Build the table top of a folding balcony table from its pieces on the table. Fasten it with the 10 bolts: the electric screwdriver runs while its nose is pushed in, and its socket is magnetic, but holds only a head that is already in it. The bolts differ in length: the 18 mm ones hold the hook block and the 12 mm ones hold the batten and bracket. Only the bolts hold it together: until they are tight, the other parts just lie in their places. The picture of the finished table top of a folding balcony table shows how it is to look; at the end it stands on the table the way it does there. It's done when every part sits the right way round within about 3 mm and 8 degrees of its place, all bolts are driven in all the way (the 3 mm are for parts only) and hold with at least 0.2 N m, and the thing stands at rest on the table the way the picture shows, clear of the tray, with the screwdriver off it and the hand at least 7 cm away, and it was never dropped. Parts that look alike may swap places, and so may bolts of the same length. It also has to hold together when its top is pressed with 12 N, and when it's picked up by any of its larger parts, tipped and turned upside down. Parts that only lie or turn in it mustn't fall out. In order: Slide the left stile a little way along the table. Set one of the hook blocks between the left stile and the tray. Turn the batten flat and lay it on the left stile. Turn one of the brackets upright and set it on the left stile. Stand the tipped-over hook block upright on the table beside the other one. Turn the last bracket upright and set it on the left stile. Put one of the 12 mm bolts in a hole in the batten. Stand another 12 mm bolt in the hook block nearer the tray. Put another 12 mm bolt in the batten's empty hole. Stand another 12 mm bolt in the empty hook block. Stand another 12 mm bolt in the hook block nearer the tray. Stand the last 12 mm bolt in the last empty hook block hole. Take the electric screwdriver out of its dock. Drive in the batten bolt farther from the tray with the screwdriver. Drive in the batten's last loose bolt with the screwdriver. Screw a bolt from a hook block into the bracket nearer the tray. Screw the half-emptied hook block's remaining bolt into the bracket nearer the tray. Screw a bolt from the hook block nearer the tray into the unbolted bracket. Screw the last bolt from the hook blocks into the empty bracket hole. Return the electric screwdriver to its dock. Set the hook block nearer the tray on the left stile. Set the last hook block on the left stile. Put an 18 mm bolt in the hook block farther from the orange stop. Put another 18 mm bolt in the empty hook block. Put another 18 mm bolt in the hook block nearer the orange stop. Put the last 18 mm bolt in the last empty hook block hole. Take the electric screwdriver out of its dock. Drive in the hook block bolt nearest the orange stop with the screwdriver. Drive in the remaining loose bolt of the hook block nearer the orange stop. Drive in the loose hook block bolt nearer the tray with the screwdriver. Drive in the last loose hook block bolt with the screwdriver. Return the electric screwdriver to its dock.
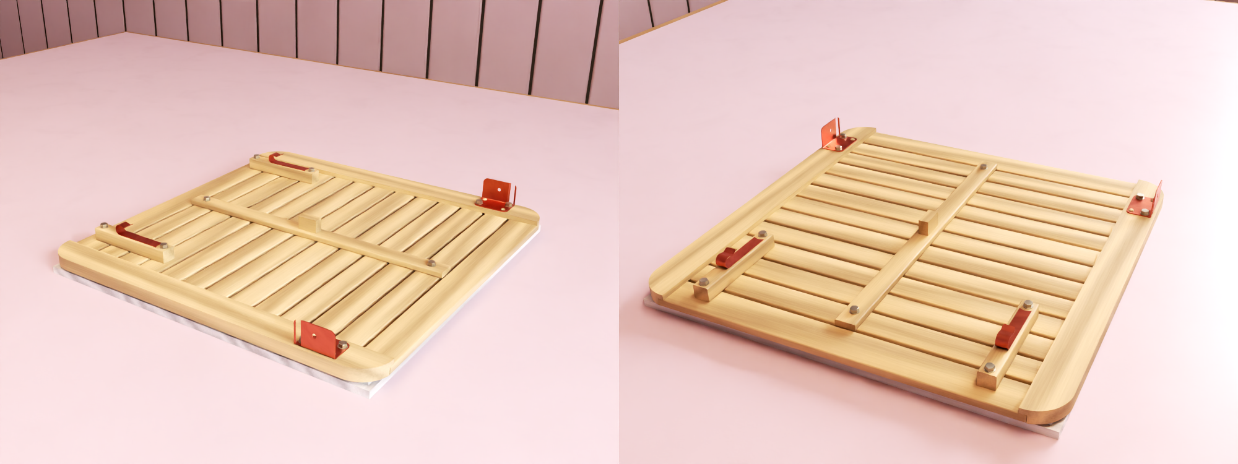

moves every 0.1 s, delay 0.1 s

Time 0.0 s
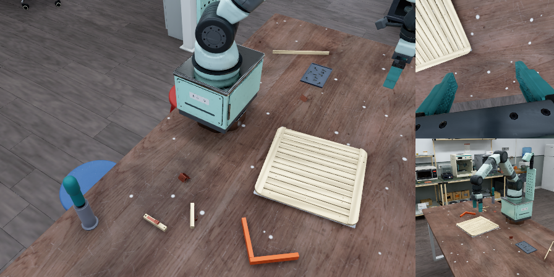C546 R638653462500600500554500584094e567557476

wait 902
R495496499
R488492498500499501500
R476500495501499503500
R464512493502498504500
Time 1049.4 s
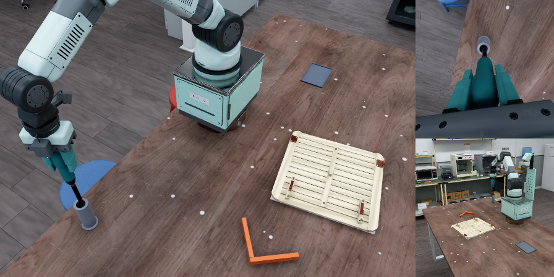C546 R417655381500600500600500495034e461564442

R553488506
R554494508e527478513
R555496508
R555498507
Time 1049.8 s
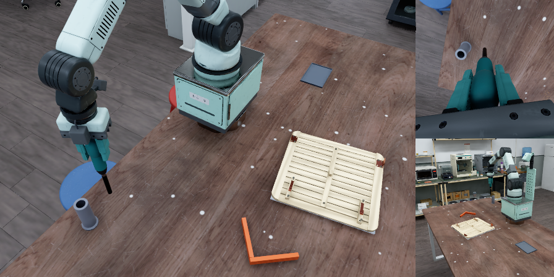C546 R439649384500600500600500495034e474553447

R554499506
R553501507
R555502508
R554503507
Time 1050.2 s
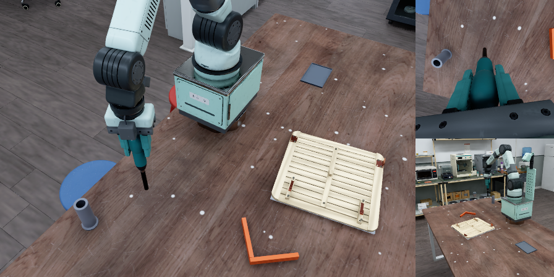C546 R463649386500600500600500495034e485546451

R553503507
R553503507
R553504506
R554505506e514498501
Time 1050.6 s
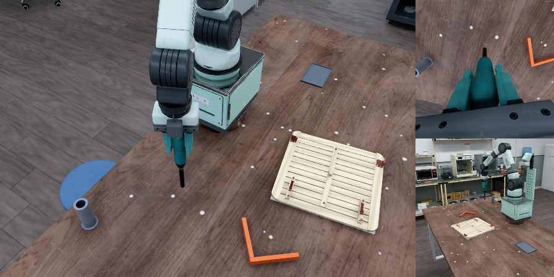C546 R486651389500600500600500495034e495543454

R554506506
R552507507
R553508508
R553509508
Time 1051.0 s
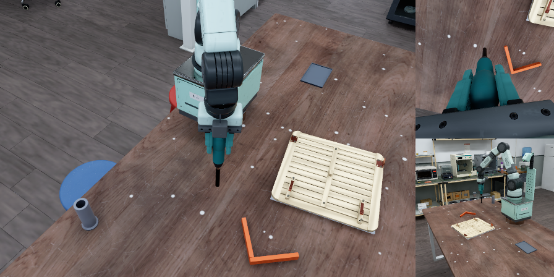C546 R510654392500600500600500495034e502542454

R552510507
R552511507
R552513506
R552515506
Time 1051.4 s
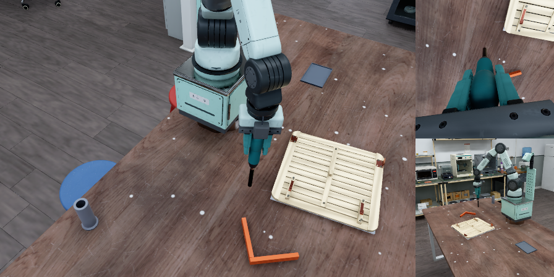C546 R533659395500600500600500495034e510544450

R549517507
R544518506
R535519504
R523520503e514512485
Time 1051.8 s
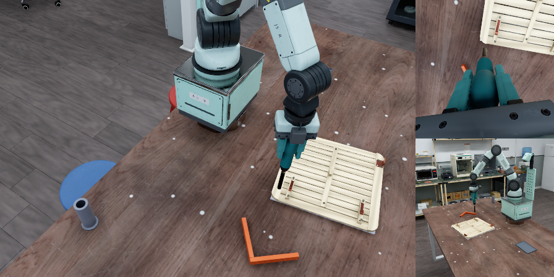C546 R554666397500600500600500495034e521549443

R511518501
R504512501
R501505500
hold
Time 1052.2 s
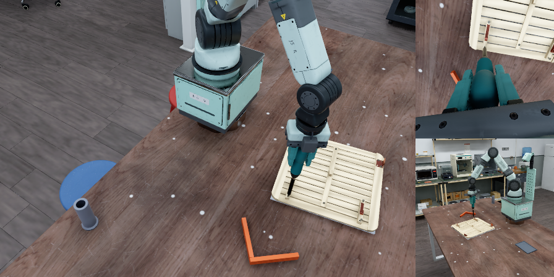C546 R561674398500600500600500495034e525553437

hold
hold
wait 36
R500500501
R501501501
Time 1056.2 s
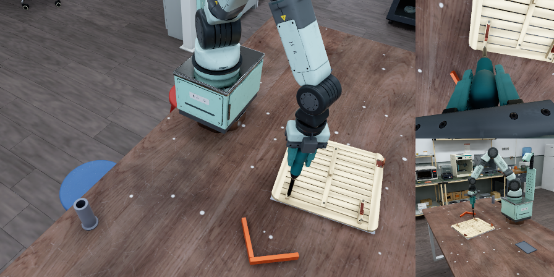C546 R561674398500600500600500495034e525553437

R501503501
R500503500
R500503500
R500502500
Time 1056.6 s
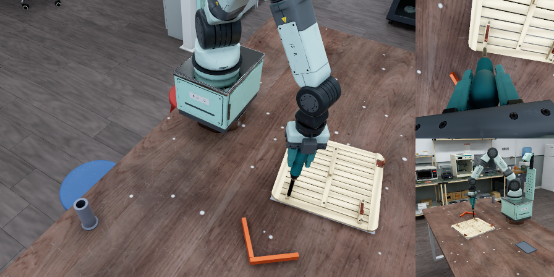C546 R561676398500600500600500495034e526554437

R500501500
R500500501
R500500502
hold
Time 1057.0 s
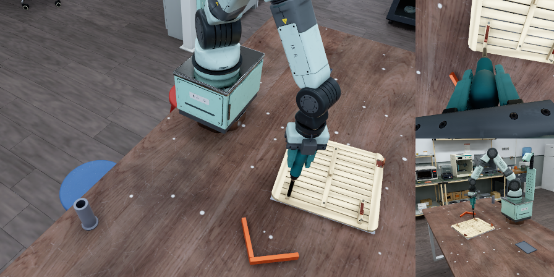C546 R561677399500600500600500495034e526554436

R499500500
hold
hold
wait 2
Re512498508
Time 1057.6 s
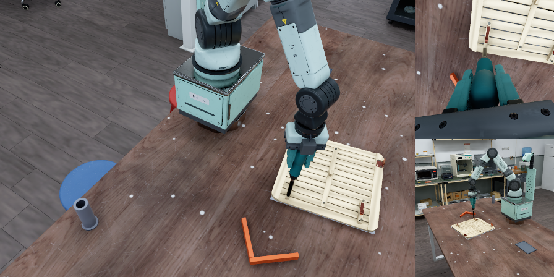C546 R561677399500600500600500495034e526554436

hold
R501501500
R500505500
R500507500
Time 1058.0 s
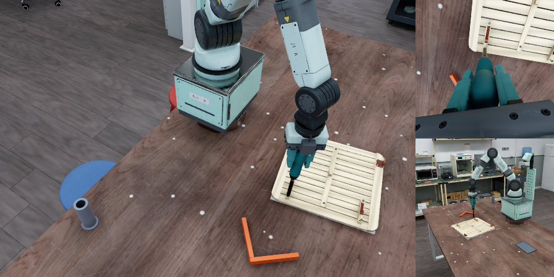C546 R561677399500600500600500495034e530554438

R500506500
hold
R500504501
hold
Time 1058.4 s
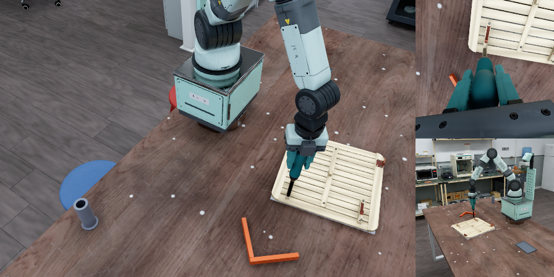C546 R561678399500600500600500495034e530554437

R500505501
hold
hold
hold
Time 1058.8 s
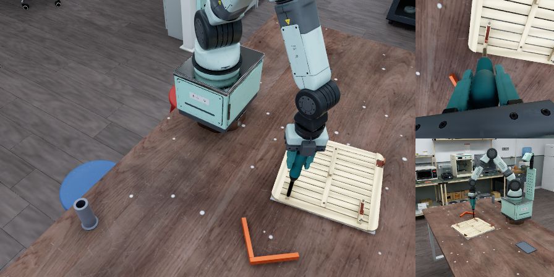C546 R561678399500600500600500495034e530554437

hold
hold
hold
R500505500
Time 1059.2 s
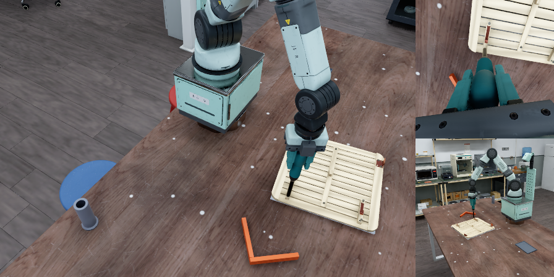C546 R561678399500600500600500495034e530554437

hold
hold
hold
hold
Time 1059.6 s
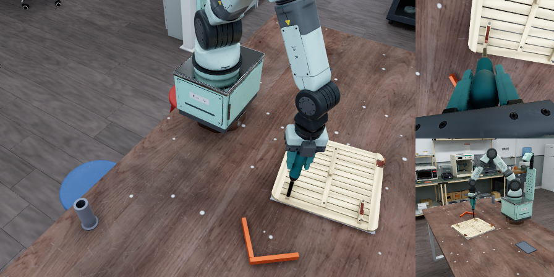C546 R561679399500600500600500495034e530555437

hold
R500505501
hold
hold
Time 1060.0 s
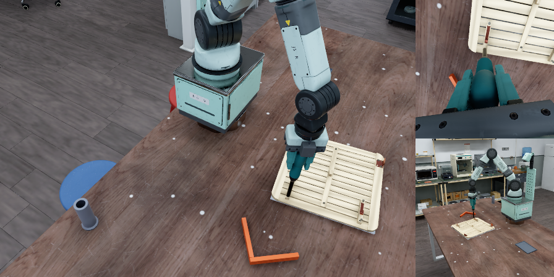C546 R561679399500600500600500495034e530555437

hold
hold
hold
hold
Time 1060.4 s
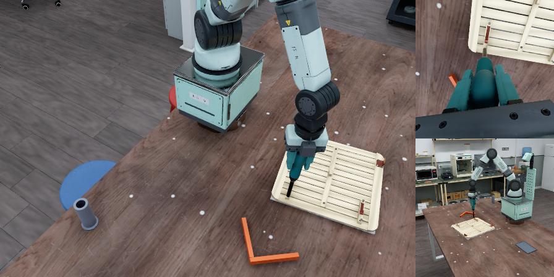C546 R561679399500600500600500495034e530555437

hold
R500505501
hold
hold
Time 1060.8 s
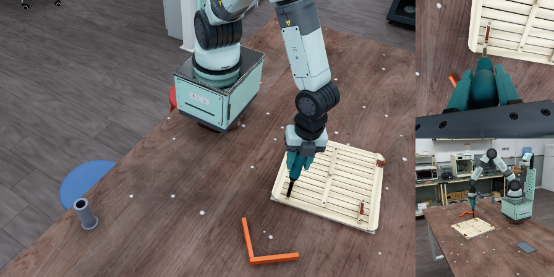C546 R561679399500600500600500495034e531555437

hold
hold
hold
hold
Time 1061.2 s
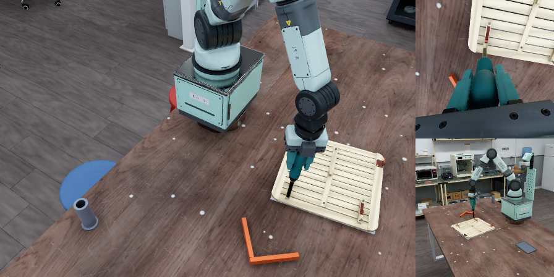C546 R561679399500600499600500495034e531555437

R500505500
hold
hold
hold
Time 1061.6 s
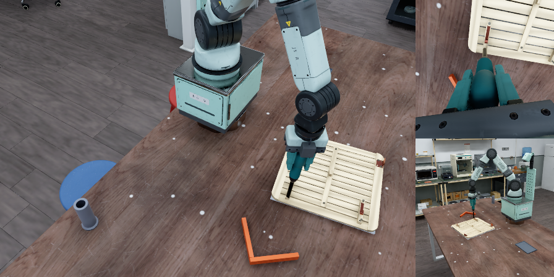C546 R561679399500600500600500495034e531555437

hold
hold
hold
R500505501
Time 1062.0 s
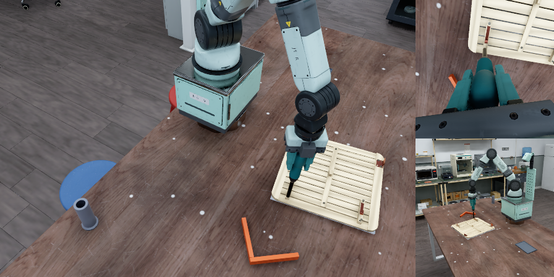C546 R561679399500600500600500495034e531555437

hold
hold
hold
hold
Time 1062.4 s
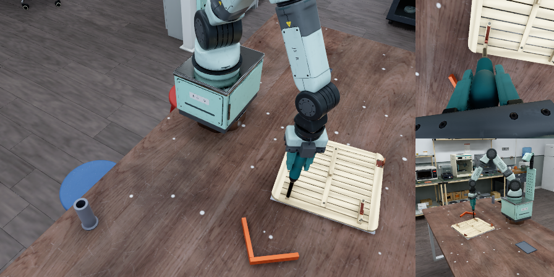C546 R561680399500600500600500495034e531555437

hold
hold
hold
Re534501517
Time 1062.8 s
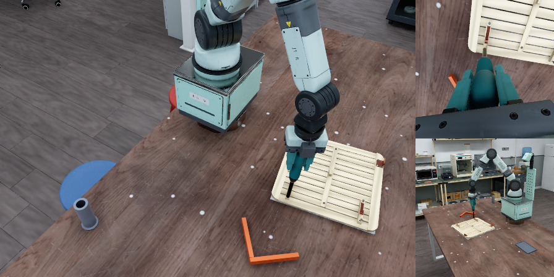C546 R561680399500600499600500496034e531555437

hold
R501501501
R500497500500498500500
R500494500500497500500
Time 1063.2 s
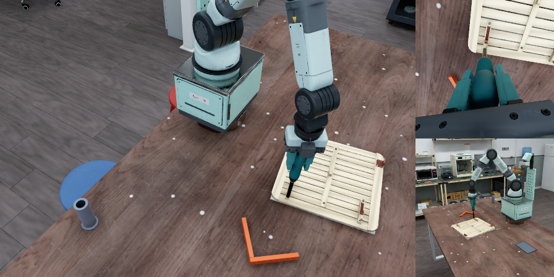C546 R561679399500600500600500495034e539555442

R500492500500497500500
R500491500
hold
hold
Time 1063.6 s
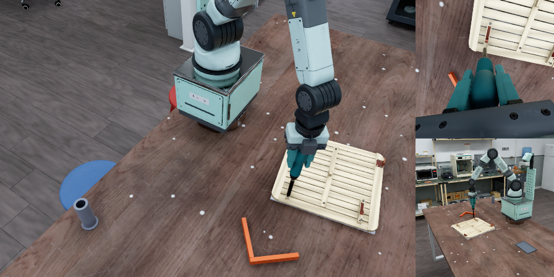C546 R561677399500600500600500499034e538553443

R500499500
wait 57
R501494502
R503486506
R507482515
R511484527
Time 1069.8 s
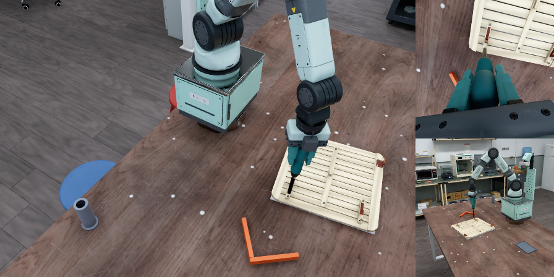C546 R561674400500600499600500499034e537551445

R513491532
R512500528
R508507520
R504512511
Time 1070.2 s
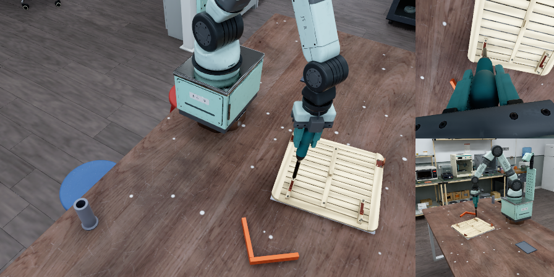C546 R567670412500600499600500499034e538547454

R501510504
R501504501
hold
hold
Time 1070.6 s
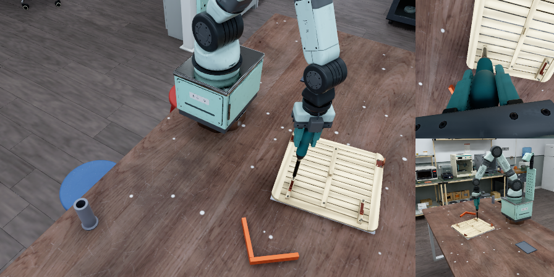C546 R568674415500600500600500499034e540549453

hold
Re502500502
hold
hold
hold
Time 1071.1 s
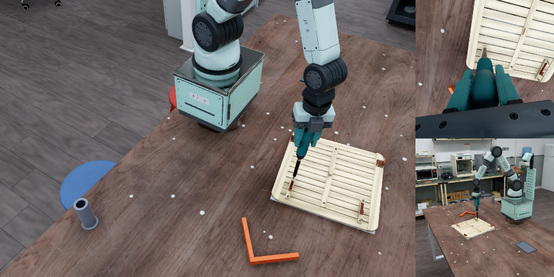C546 R568674415500600500600500499034e541549454

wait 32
R500500500
R500502500
R500504500
R500505500
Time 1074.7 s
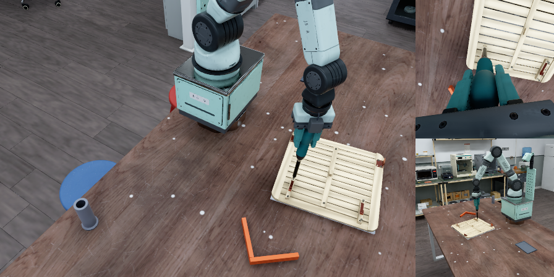C546 R568675415500600500600500499034e541549453

R500504500
R500502500
R500501500
hold
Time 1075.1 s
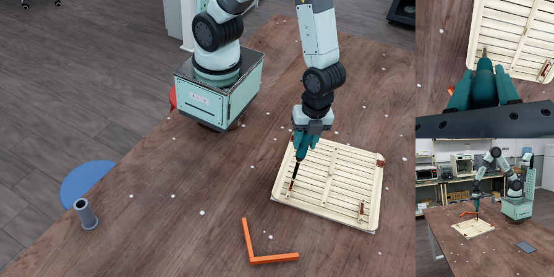C546 R568677415500600500600500499034e542550452

hold
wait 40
R500502500
R500504500
R500505500
